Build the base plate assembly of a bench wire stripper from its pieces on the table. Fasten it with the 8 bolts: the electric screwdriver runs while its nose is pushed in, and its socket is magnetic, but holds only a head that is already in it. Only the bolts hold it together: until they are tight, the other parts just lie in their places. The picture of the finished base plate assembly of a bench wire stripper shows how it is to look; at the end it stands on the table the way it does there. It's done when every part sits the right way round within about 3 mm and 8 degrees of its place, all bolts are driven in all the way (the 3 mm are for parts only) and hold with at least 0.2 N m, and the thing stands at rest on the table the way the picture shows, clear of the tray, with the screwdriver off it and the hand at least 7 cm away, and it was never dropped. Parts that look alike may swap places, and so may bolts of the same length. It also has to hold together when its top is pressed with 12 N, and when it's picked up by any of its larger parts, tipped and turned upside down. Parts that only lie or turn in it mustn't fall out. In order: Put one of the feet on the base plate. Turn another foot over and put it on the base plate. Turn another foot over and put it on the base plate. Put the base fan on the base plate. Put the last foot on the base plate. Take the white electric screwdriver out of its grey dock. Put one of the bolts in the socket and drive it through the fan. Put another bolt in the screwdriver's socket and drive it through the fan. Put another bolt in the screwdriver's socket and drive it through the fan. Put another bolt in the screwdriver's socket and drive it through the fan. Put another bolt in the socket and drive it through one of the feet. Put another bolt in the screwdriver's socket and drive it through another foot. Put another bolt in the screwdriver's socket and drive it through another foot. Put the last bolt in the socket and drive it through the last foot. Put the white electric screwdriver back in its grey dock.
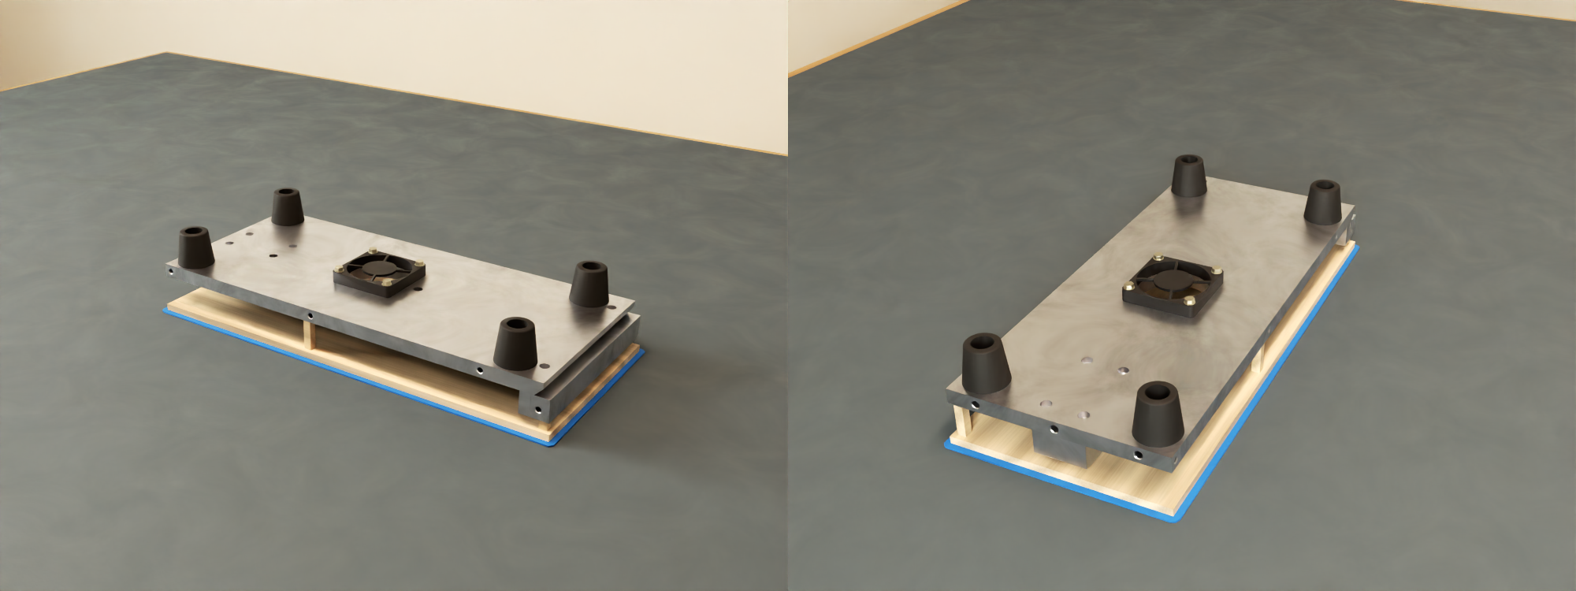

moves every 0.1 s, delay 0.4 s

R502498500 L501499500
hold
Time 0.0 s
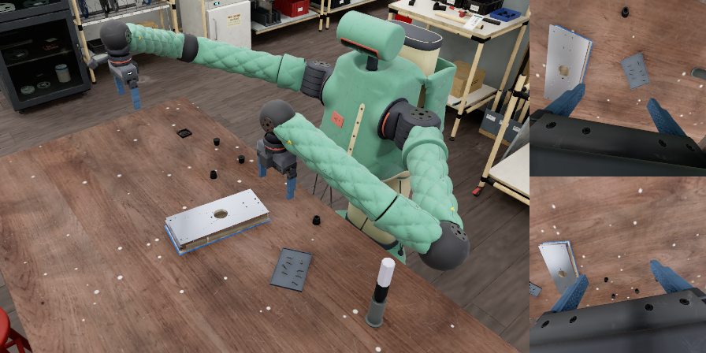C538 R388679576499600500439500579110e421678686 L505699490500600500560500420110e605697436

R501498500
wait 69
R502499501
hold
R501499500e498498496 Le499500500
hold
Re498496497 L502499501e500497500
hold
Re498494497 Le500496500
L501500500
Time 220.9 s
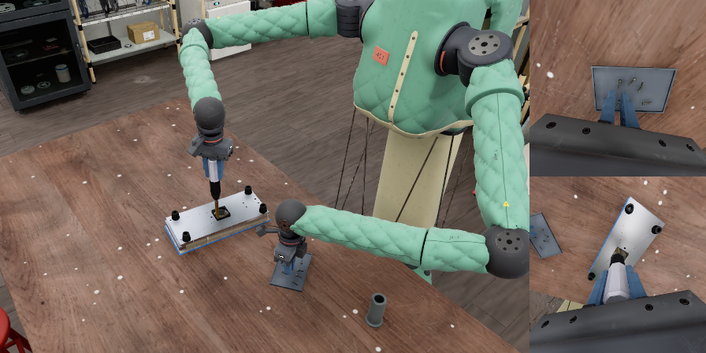C538 R460710517499600498404499529029e441648642 L515759466501600500547500588010e629680417

R501498498
R503498498
R504498500
R504498502
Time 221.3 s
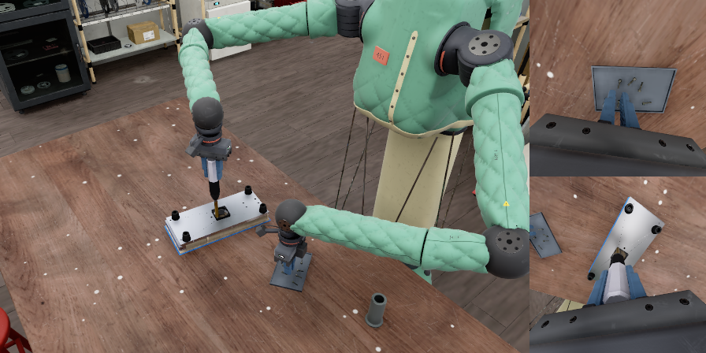C538 R459711517500600499404500529029e441649642 L515758466501600500547500588010e629680417

R502498504
R500498503
R500498501
R500498499
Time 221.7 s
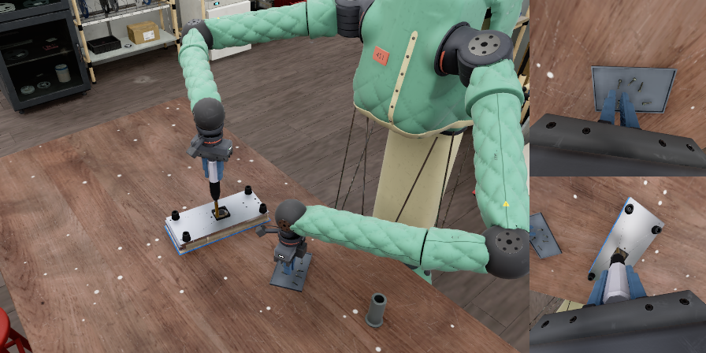C538 R460711516499600499404499529029e441648641 L515759466501600500547500588010e629680417

hold
hold
hold
hold
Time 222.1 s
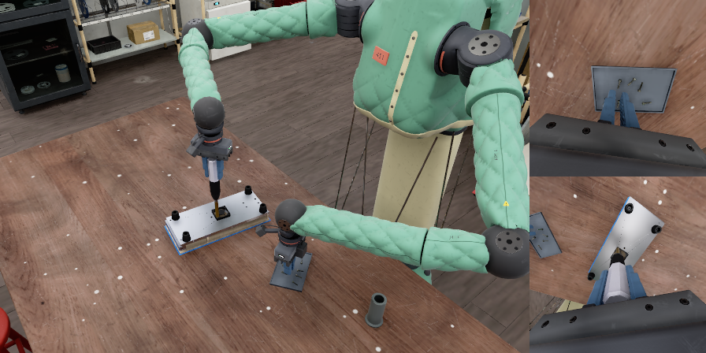C538 R460711517499600499404499529029e441649642 L515758466501600500547500588010e629680417

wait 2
R501500500
R501501500
R501502500
R501502500
R501502501
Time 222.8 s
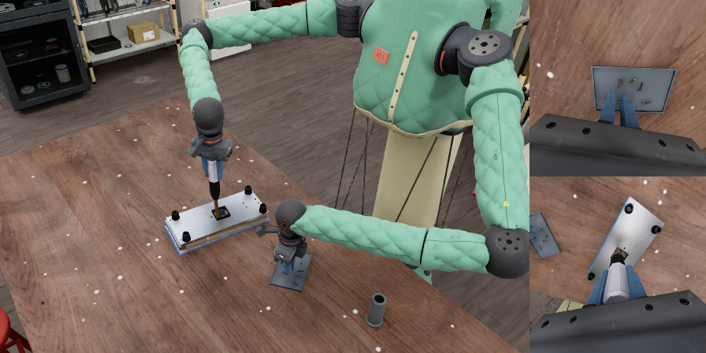C538 R459711516499600499404499529029e441648641 L515758466501600500547500588010e629680417

R501502501
R501502501
R501502500
hold
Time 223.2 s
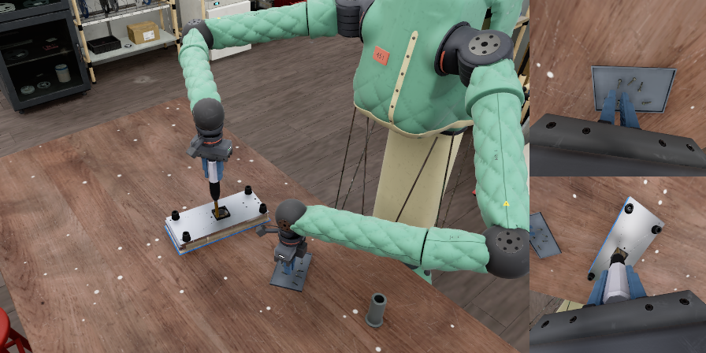C538 R459711516499600499404499529029e441649641 L515758466501600500547500588010e629680417

R501502500
R501502501
R501503501
hold
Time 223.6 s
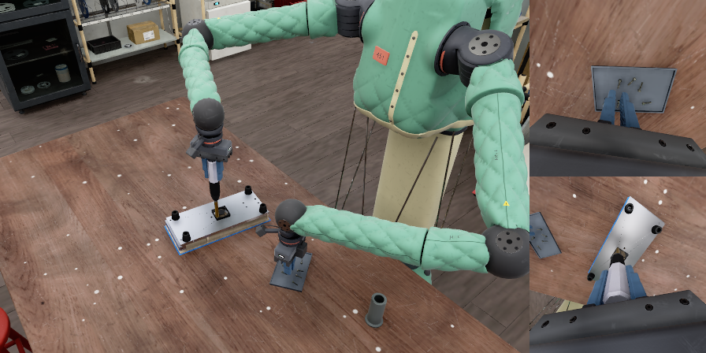C538 R459711516499600500404499529029e441649641 L515758466501600500547500588010e629680417

hold
hold
hold
hold
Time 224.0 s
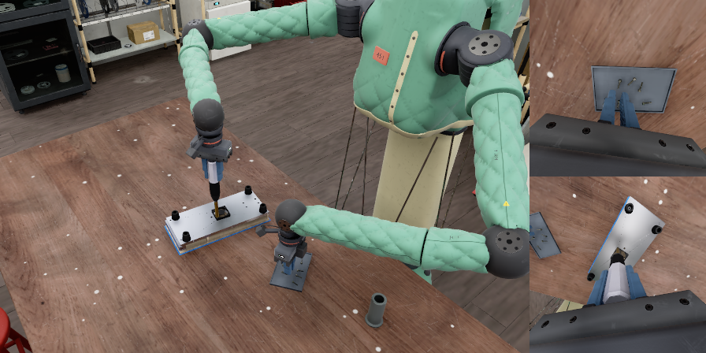C538 R459712516499600499404499529029e441649641 L515758466501600500547500588010e629680417

hold
Re503519497
hold
hold
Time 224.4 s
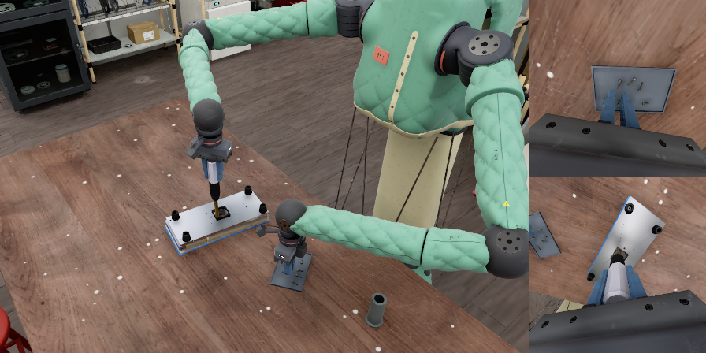C538 R459712516499600499404499529029e441649641 L515759466501600500547500588010e629680417

hold
hold
R501502501
hold
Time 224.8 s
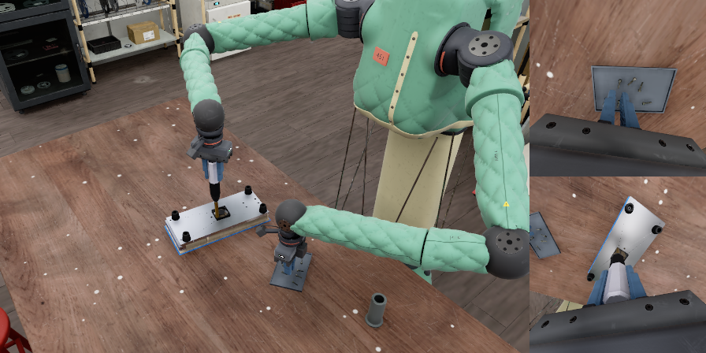C538 R459712516499600500404499529029e442653641 L515759466501600500547500588010e629681417

R501502500
R501502500
hold
R501502501
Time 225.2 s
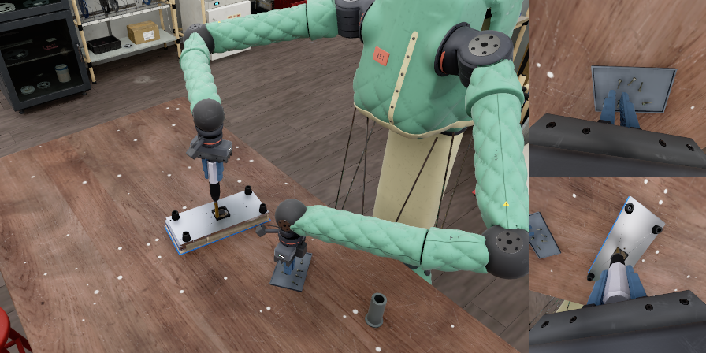C538 R459712516499600499404499529029e442653641 L515758466501600500547500588010e629681417

R501503501
hold
hold
hold
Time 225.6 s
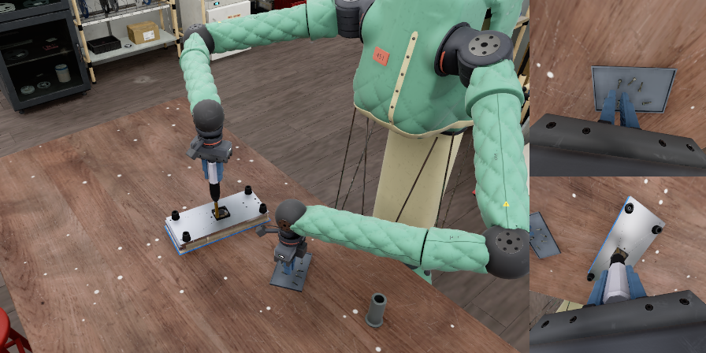C538 R459712516499600500404499529029e442653641 L515758466501600500547500588010e629681417

hold
hold
hold
hold
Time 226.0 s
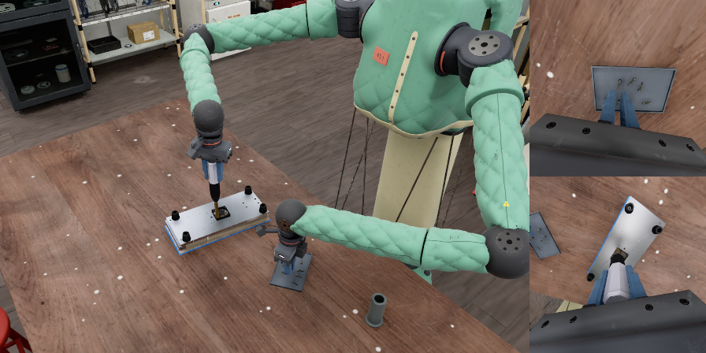C538 R459712516499600499404499529029e442653641 L515758466501600500547500588010e629681417

R501503501
hold
hold
hold
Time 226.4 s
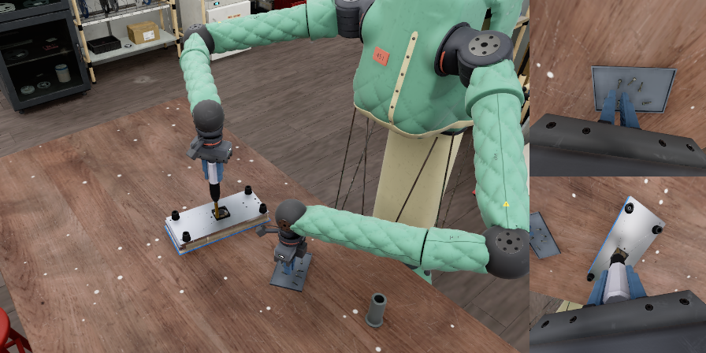C538 R459712516499600499404499529029e442653641 L515758466501600500547500588010e629681417

hold
hold
hold
R501503500
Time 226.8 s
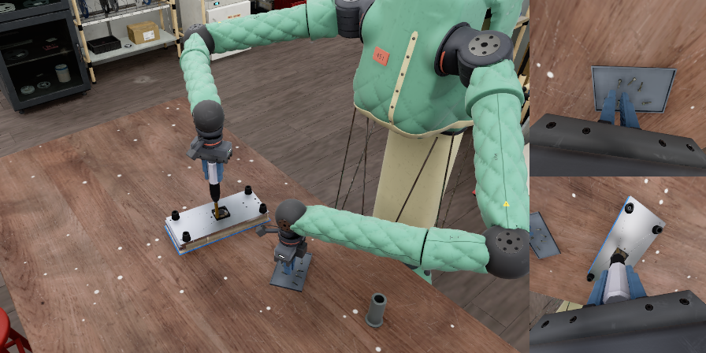C538 R459713516499600499404499529029e442653641 L515758466501600500547500588010e629681417

hold
hold
R501502501
hold
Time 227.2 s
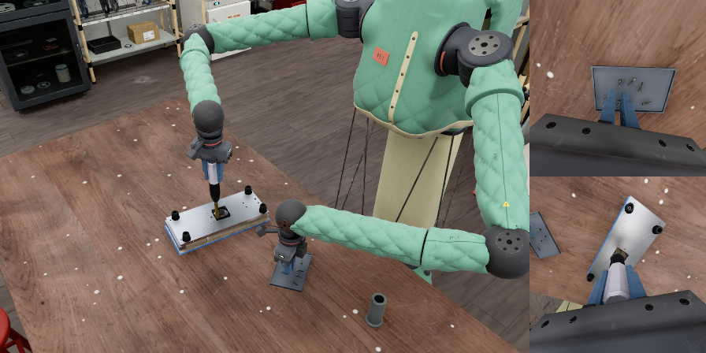C538 R459713516499600499404499529029e442653641 L515758466501600500547500588010e629681417

hold
hold
hold
hold
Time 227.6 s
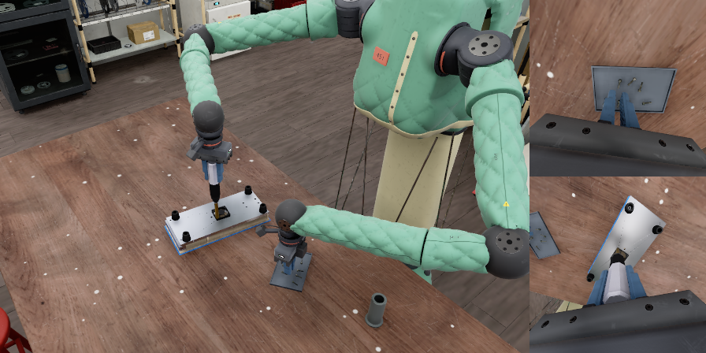C538 R459713516499600500404499529029e442653641 L515758466501600500547500588010e629681417

R501501501
R501499501
R501497501
R502493501
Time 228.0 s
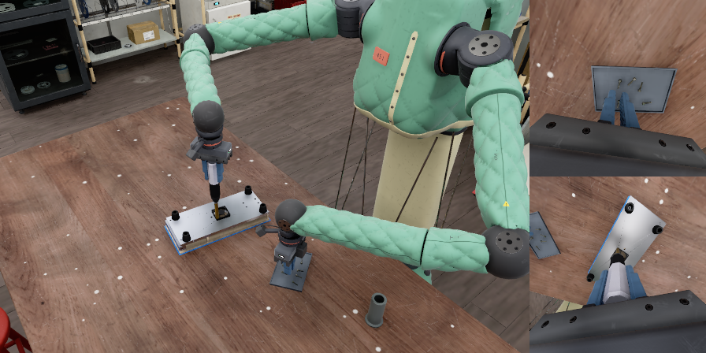C538 R459713516499600499404499529029e442653641 L515758466501600500547500588010e629681417

R502488501
R502481501
R502478502
R502481502
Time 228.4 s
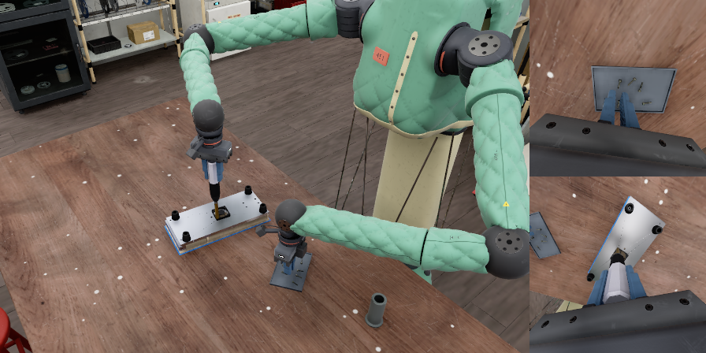C538 R459712516499600499404499529029e442653641 L515759466501600500547500588010e629681417

R502485501
R501490500
R501495500
hold
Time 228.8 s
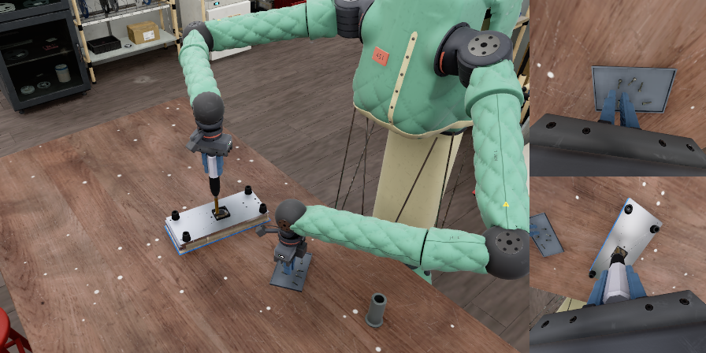C538 R460706517499600499404499529029e441651642 L515758466501600500547500588010e629681417

hold
hold
hold
hold
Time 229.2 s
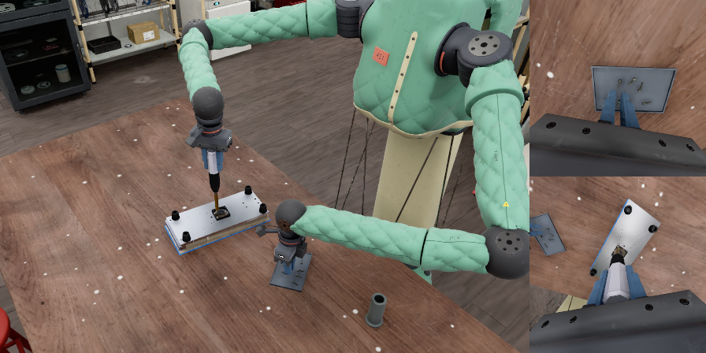C538 R460703517499600499404499529029e441649642 L515759466501600500547500588010e629681417

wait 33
R501498500500503500500
R501498500500508500500
R500500500500517500500
R500502500500527500500
R500504500500536500500
R500505500500544500500
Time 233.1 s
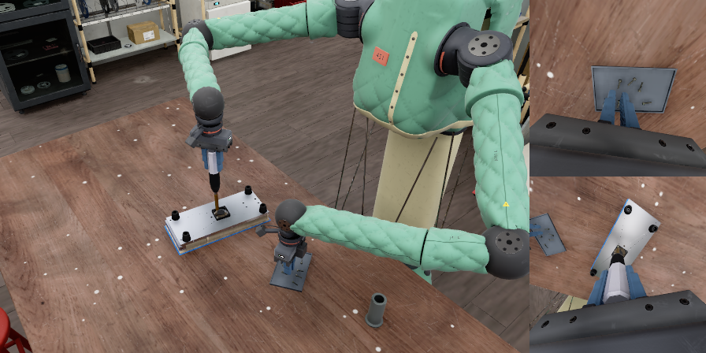C538 R460703517499600499405499531029e441649642 L515758466501600500547500588010e629681417

R500505500500543500500
R500505500500538500500
R500502500499529500500
R500500501499519500500
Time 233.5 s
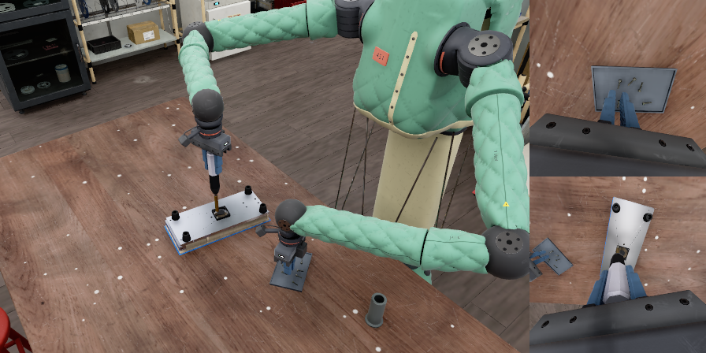C538 R460705516499600500423499564029e442652641 L515759466501600500547500588010e629681417

R500499501500510500500
hold
hold
hold
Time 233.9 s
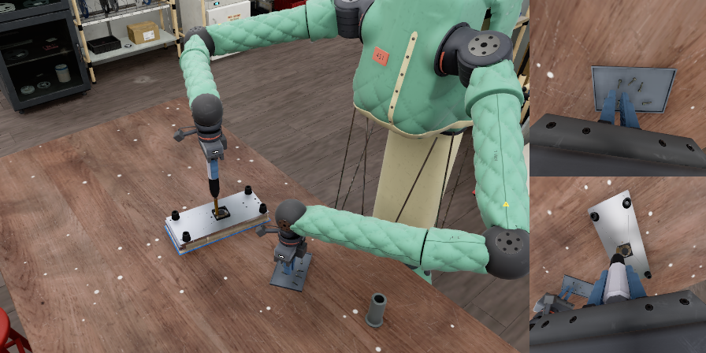C538 R459708516499600500469500595029e442655641 L515759466501600500547500588010e629681417

hold
hold
hold
R501498501500501500500
hold
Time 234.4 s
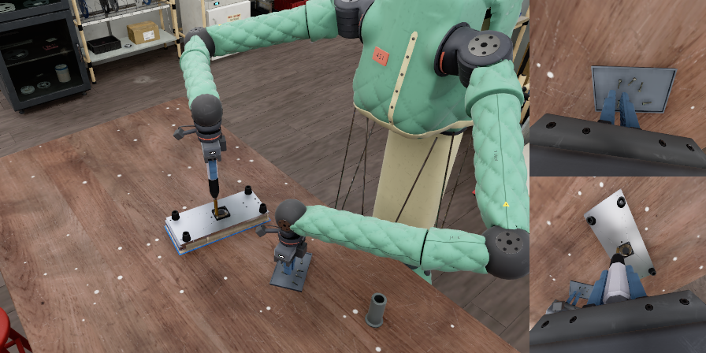C538 R459708516499600500477500597029e442656641 L515759466501600500547500588010e629681417

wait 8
R501498501
R501499502
R500500502
R500501501
R501501500
R501501500
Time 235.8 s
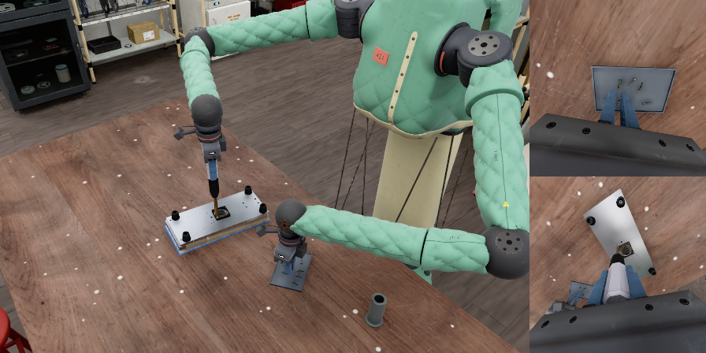C538 R459708516499600500478500598029e442656641 L515759466501600500547500588010e629681417

R501500501
R501500501
hold
R501499500
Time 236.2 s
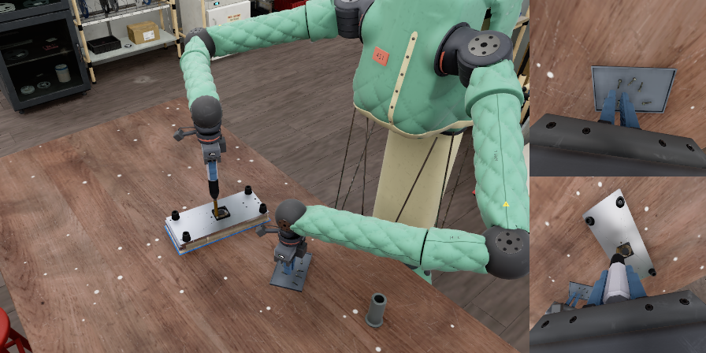C538 R459710516499600500478500598029e443657642 L515758466501600500547500588010e629681417

hold
R501499500
hold
R501498501
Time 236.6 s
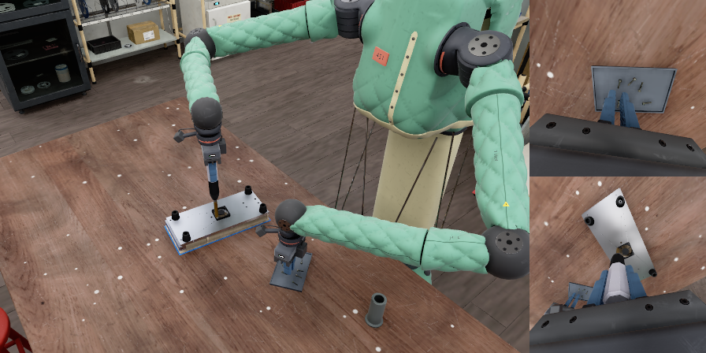C538 R459711516499600500478500598029e443657642 L515758466501600500547500588010e629681417

R501498501
hold
R501498500
R501499500
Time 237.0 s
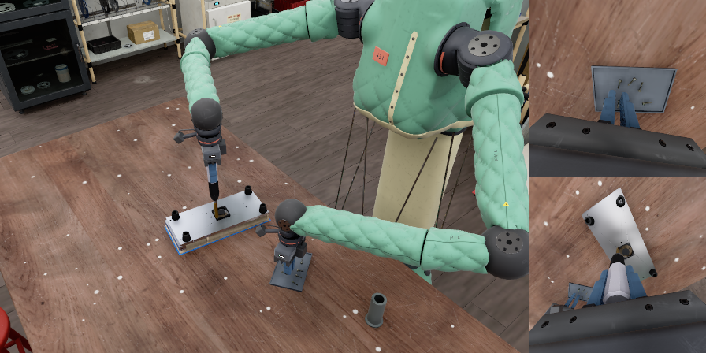C538 R459711516499600500478500598029e443657642 L515759466501600500547500588010e629681417

hold
R501498501
hold
hold
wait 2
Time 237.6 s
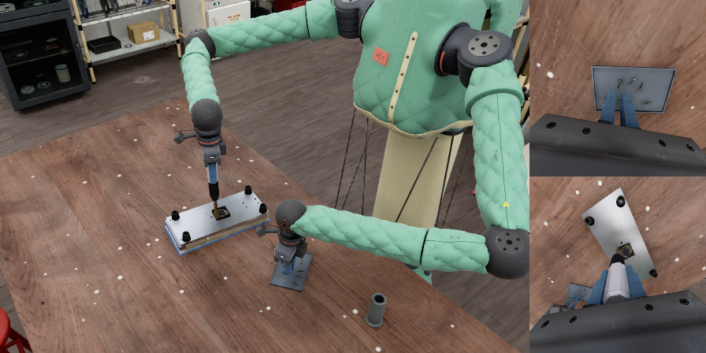C538 R459712516499600500478500598029e443657642 L515758466501600500547500588010e629681417

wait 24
R501498500500499500500
R502498500500493501500
R503498501500487501500
R502499502500484500500
R500499502500483500500
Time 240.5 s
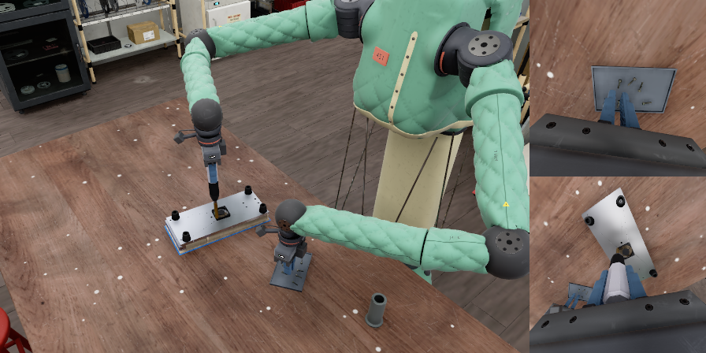C538 R459712516499600500478500598029e443657642 L515758466501600500547500588010e629681417

R500499501500484500500
R500499500500484500500
R501499500500484500500
R502499500500484500500
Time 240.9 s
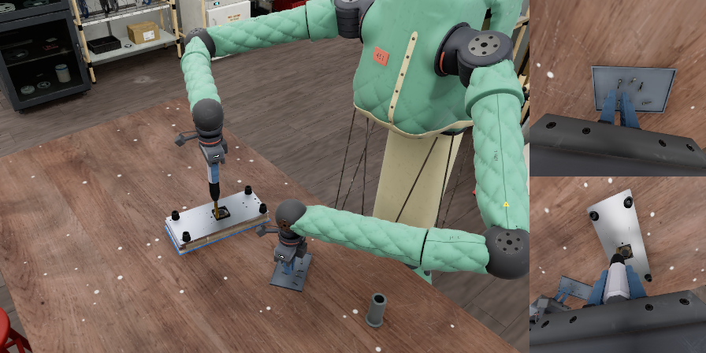C538 R459712516499600500460500592029e443657642 L515758466501600500547500588010e629681417

R502499500500483500500
R502499501500484500500
R502499501499484500500
R502498501499484500500
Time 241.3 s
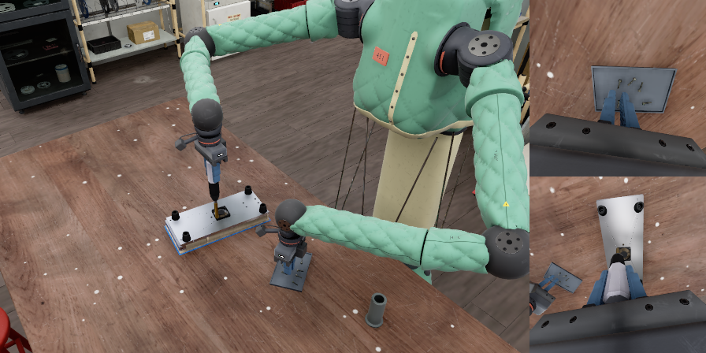C538 R459712516499600500439500579029e442656642 L515759466501600500547500588010e629681417

R501498501500484500500
R501498500500484499500
R501499500500484499500
R502499501500484500500
